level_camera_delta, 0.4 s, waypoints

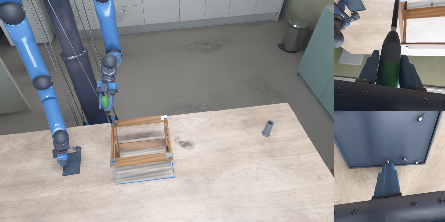R -622 1264 763, -24 97 -8, 30 0 -95, 0. L -332 939 888, -14 76 -63, 98 0 -22, 38. Base. Camera 2051, -2 74 67, 100 3 0

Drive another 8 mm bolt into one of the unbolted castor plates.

R499503499 L499502500500500500491 B500500500
